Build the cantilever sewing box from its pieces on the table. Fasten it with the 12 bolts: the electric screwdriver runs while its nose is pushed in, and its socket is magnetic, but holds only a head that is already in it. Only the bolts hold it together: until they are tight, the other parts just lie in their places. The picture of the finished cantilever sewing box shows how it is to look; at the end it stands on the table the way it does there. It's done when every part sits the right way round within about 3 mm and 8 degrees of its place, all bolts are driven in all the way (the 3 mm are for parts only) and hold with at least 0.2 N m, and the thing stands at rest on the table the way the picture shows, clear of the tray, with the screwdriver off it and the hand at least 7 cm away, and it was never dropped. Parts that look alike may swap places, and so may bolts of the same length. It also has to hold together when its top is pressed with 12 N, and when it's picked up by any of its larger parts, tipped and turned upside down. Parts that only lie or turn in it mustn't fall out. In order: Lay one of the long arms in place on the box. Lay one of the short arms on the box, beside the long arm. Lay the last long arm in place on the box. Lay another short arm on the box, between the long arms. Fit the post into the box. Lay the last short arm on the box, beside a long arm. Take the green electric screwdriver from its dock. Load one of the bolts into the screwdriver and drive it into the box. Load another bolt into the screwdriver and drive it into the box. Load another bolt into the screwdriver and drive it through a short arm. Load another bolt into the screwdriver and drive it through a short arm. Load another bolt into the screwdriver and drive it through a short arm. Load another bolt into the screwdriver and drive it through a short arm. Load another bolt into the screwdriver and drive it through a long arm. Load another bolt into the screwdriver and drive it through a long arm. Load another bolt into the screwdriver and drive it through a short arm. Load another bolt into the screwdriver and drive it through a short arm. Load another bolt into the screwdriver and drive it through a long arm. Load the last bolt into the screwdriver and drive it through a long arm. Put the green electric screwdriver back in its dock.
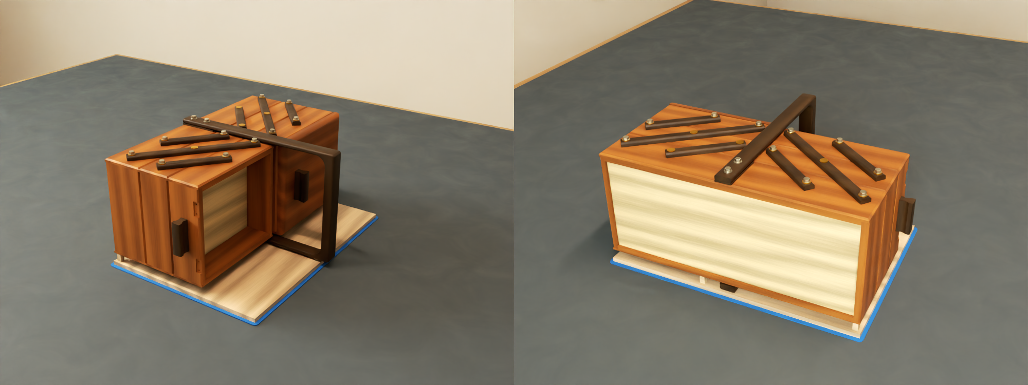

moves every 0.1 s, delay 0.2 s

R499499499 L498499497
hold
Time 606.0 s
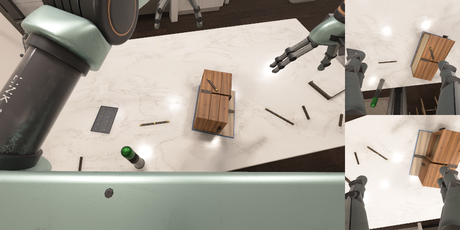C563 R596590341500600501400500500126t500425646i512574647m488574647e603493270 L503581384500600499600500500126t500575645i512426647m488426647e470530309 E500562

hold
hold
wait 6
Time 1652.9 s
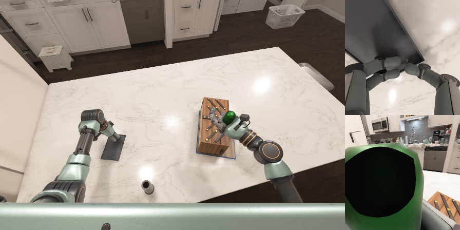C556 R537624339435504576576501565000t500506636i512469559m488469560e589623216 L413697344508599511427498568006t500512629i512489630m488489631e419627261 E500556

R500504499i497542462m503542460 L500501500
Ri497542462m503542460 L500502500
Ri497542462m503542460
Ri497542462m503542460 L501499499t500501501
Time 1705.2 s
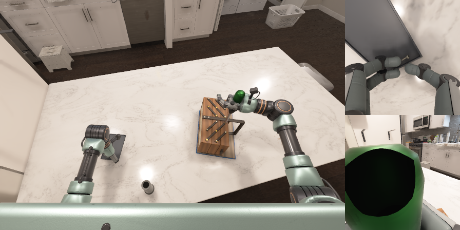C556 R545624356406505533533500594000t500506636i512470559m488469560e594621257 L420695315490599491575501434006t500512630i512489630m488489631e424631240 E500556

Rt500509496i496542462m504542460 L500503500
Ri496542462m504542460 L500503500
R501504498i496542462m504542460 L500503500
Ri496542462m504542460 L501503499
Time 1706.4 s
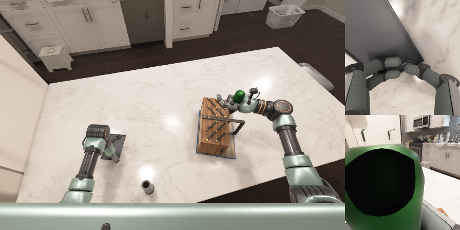C556 R545625356406505533533500594000t500506637i512470559m488469560e594621257 L421697316492599490574499433006t500512629i512489630m488489630e424631242 E500556

Ri496542462m504542460
Ri496542462m504542460
R501504499i496542462m504542460
Ri496542462m504542460
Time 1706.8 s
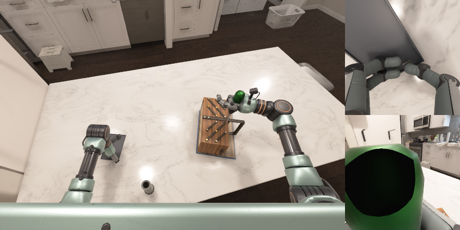C556 R545625356406505533533500594000t500506637i512470559m488469560e594621257 L420697316492599490574499433006t500512630i512489630m488489630e424631242 E500556

Ri496542462m504542460
Ri496542462m504542460
Ri496542462m504542460
Ri496542462m504542460
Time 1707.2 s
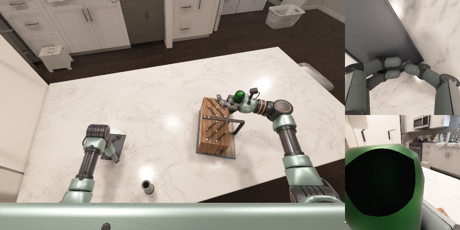C556 R545625356406505533533500594000t500506637i512470559m488469560e594621257 L420697316492599490574499433006t500512630i512489630m488489630e424631242 E500556

Ri496542462m504542460 L501499502
Ri496542462m504542460 L501499503
Rt500508495i496542462m504542460 L501499504
Ri496542462m504542460 L500499504
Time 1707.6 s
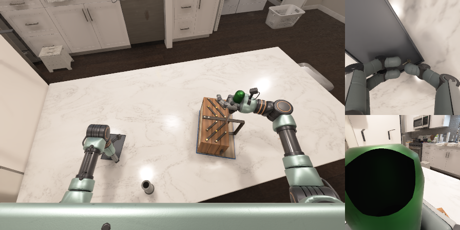C556 R545625356406505533533500594000t500506637i512470559m488469560e594621257 L420697316492599490574499433006t500512630i512489630m488489630e424631242 E500556

Ri496542462m504542460 L500500503
Ri496542462m504542460 L500500502
Ri496542462m504542460 L501499502
Rt500507497i496542462m504542460 L500500503
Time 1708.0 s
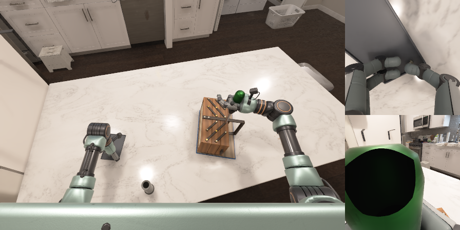C556 R545625356406505533533500594000t500507635i512470559m488469560e594621257 L421697318492599490574499433006t500512630i512489630m488489630e424631244 E500556

Ri496542462m504542460 L500500503
Ri496542462m504542460
Ri496542462m504542460 L501499499
Ri496542462m504542460 L500497498
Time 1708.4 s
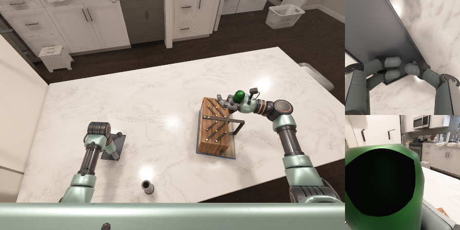C556 R545625356406505533533500594000t500507636i512470559m488469560e594621257 L420697319492599490574499433006t500512630i512489630m488489630e424631245 E500556

Rt500507497i496542462m504542460 L500494499
Ri496542462m504542460 L500492499
Ri496542462m504542460 L500492499
Ri496542462m504542460 L500494499
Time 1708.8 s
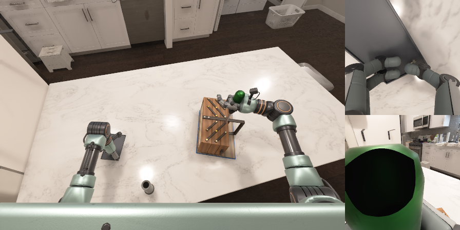C556 R545625356406505533533500594000t500507636i512470559m488469560e594621257 L420696319492599490574499433006t500512630i512489630m488489630e424631244 E500556

Ri496542462m504542460 L500496500
Ri496542462m504542460 L501497500
Ri496542462m504542460 L501498500
Ri496542462m504542460
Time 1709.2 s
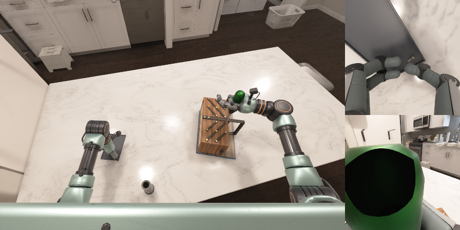C556 R545625356406505533533500594000t500506636i512470559m488469560e594621257 L420694319492599490574499433006t500512630i512489630m488489630e423631244 E500556

Ri496542462m504542460
Ri496542462m504542460
Ri496542462m504542460
Ri496542462m504542460
Ri496542462m504542460
Ri496542462m504542460
Ri496542462m504542460
Ri496542462m504542460
Ri496542462m504542460
Ri496542462m504542460
Rt500507497i496542462m504542460
Ri496542462m504542460
Ri496542462m504542460
Ri496542462m504542460
Rt500507496i496542462m504542460
Ri496542462m504542460
Ri496542462m504542460
Ri496542462m504542460 L501499499500499501500
Ri496542462m504542460 L504498496501496503500
Ri496542462m504542460 L506498494502492504500
Ri496542462m504542460 L506500493502491502500
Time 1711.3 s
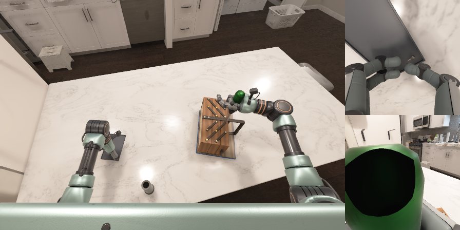C556 R545625356406505533533500594000t500506636i512470559m488469560e594621257 L421694319492599490575499433006t500512630i512489630m488489630e424631244 E500556

Ri496542462m504542460 L505501494502493500500
Ri496542462m504542460 L502500497501496500500
Ri496542462m504542460
Ri496542462m504542460
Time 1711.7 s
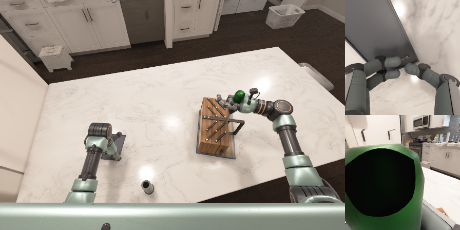C556 R545625356406505533533500594000t500506636i512470559m488469560e594621257 L422694316490599491582503442006t500512630i512489630m488489630e426632241 E500556

Ri496542462m504542460
Ri496542462m504542460
Ri496542462m504542460
Ri496542462m504542460
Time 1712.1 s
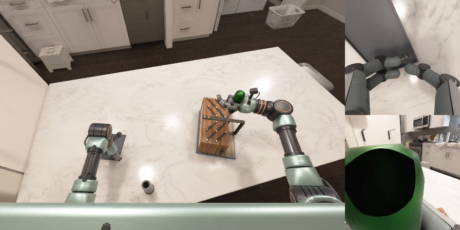C556 R545625356406505533533500594000t500506636i512470559m488469560e594621257 L423694316490599491582503443006t500512630i512489630m488489630e427632240 E500556

Ri496542462m504542460
Ri496542462m504542460
Ri496542462m504542460
Ri496542462m504542460
Ri496542462m504542460
Ri496542462m504542460
Ri496542462m504542460 L501500499
Ri496542462m504542460 L501502499500499500500
Ri496542462m504542460 L501503499500498500500
Ri496542462m504542460 L501503500500498500500
Ri496542462m504542460 L501503500501498500500
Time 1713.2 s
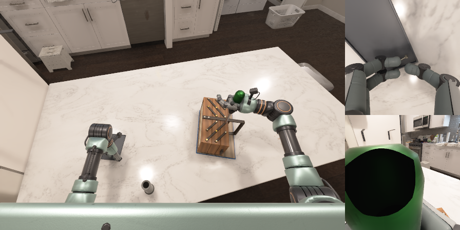C556 R545625356406505533533500594000t500506636i512470559m488469560e594621257 L423694316490599491583503444006t500512630i512489630m488489630e427632240 E500556

Ri496542462m504542460 L501504500
Ri496542462m504542460 L501505500
Ri496542462m504542460 L501505500
Ri496542462m504542460 L501504500
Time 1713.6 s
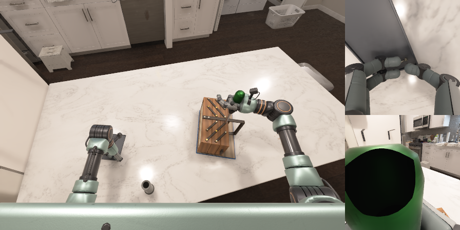C556 R545625356406505533533500594000t500506636i512470559m488469560e594621257 L423696316490599491584504446006t500512630i512489630m488489630e427632240 E500556

Ri496542462m504542460 L501503500
Ri496542462m504542460 L501502500
Rt500508497i496542462m504542460
Ri496542462m504542460 L500499500
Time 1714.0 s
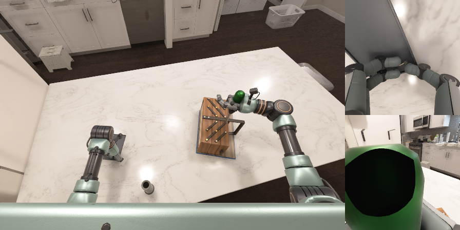C556 R545625356406505533533500594000t500506636i512470559m488469560e594621257 L423698316490599491584504446006t500512630i512489630m488489630e427632241 E500556

Ri496542462m504542460
Ri496542462m504542460
Ri496542462m504542460
Ri496542462m504542460
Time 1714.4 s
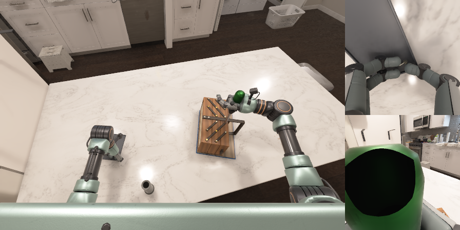C556 R545625356406505533533500594000t500506637i512470559m488469560e594621257 L423698317490599491584504446006t500512630i512489630m488489630e427632241 E500556

Ri496542462m504542460
Rt500509495i496542462m504542460
Ri496542462m504542460
Ri496542462m504542460
Ri496542462m504542460
Ri496542462m504542460 Lt500499500
Ri496542462m504542460 L501500499t500498499m500501500
Ri496542462m504542460 L501501499t500497498i500502499m500502499
Ri496542462m504542460 Lt500496498i500503499m500503499
Ri496542462m504542460 L500501500t500496498i500504498m500503498
Ri496542462m504542460 L500501500i500503499m500503499
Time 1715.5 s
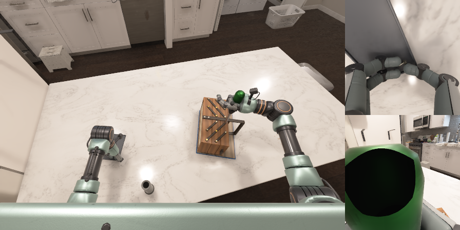C556 R545625356406505533533500594000t500506636i512470559m488469560e594621257 L423698316490599491584504446003t500510628i512490630m488490630e428632241 E500556

Ri496542462m504542460 Lt500498499m500503499
Ri496542462m504542460 Li500502500
Ri496542462m504542460 Lt500498500
Ri496542462m504542460 L500501499m500502500
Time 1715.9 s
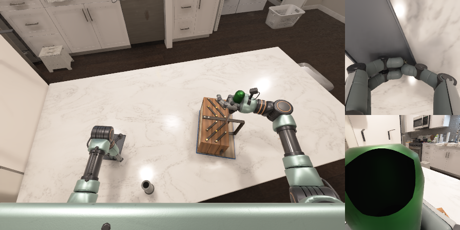C556 R545625356406505533533500594000t500506636i512470559m488469560e594621257 L423699316490599491584504446000t500507627i512493629m488493629e428632241 E500556

Ri496542462m504542460 Li500501500
Ri496542462m504542460 L500500499t500500501i500500501
Ri496542462m504542460
Ri496542462m504542460
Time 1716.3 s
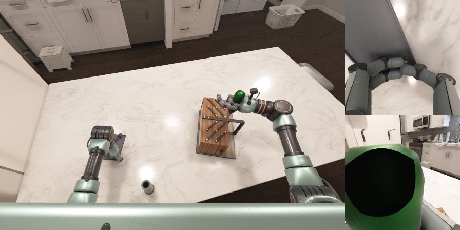C556 R545625356406505533533500594000t500506636i512470559m488469560e594621257 L423699317490599492584504446000t500505627i512494629m488494629e427632241 E500556

Ri496542462m504542460 Li500501500
Ri496542462m504542460 Lt500499500
Ri496542462m504542460
Ri496542462m504542460
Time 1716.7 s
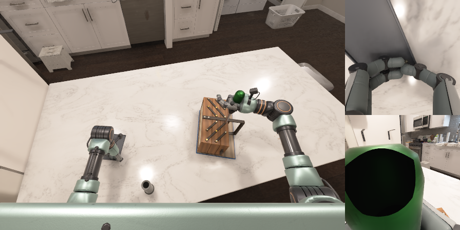C556 R545625356406505533533500594000t500506636i512470559m488469560e594621257 L423698317490599492584504446000t500506628i512495629m488494629e427632241 E500556

Ri496542462m504542460
Ri496542462m504542460
Ri496542462m504542460
Ri496542462m504542460
Ri496542462m504542460
Ri496542462m504542460
Ri496542462m504542460
Ri496542462m504542460
Ri496542462m504542460
Ri496542462m504542460
Rt500509495i496542462m504542460
Ri496542462m504542460
Ri496542462m504542460
Ri496542462m504542460
Ri496542462m504542460
Ri496542462m504542460
Rt500508496i496542462m504542460
Ri496542462m504542460
Ri496542462m504542460
Ri496542462m504542460
Ri496542462m504542460
Ri496542462m504542460
Ri496542462m504542460
Ri496542462m504542460
Rt500508497i496542462m504542460
Ri496542462m504542460
Ri496542462m504542460
Ri496542462m504542460
Ri496542462m504542460
Ri496542462m504542460
Ri496542462m504542460
Ri496542462m504542460
Rt500509495i496542462m504542460
Ri496542462m504542460
Ri496542462m504542460
Ri496542462m504542460
Ri496542462m504542460
Ri496542462m504542460
Ri496542462m504542460
Ri496542462m504542460
Ri496542462m504542460
Ri496542462m504542460
Ri496542462m504542460
Ri496542462m504542460
Ri496542462m504542460
Ri496542462m504542460
Ri496542462m504542460
Ri496542462m504542460
Ri496542462m504542460
Ri496542462m504542460
Rt500508496i496542462m504542460
Ri496542462m504542460
Ri496542462m504542460
Ri496542462m504542460
Ri496542462m504542460
Ri496542462m504542460
Ri496542462m504542460
Ri496542462m504542460
Ri496542462m504542460
Ri496542462m504542460
Ri496542462m504542460
Ri496542462m504542460
Ri496542462m504542460
Ri496542462m504542460
R501501498i496542462m504542460 L500500499
R501498498i496542462m504542460 L500499499
R501495499i496542462m504542460 L500497499
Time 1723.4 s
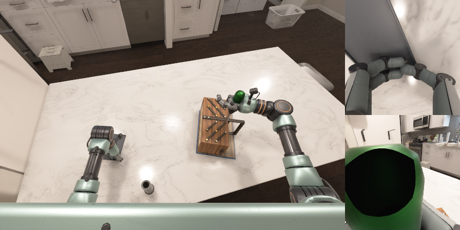C556 R545625356406505533533500594000t500506636i512470559m488469560e594621257 L423698316490599492584504446000t500506628i512495629m488494629e427632241 E500556

R500494499i496542462m504542460 L500494498
R500491498i496542462m504542460 L501492498
R499487498i496542462m504542460 L501491499
R499485498i496542462m504542460 L500488500m500501500
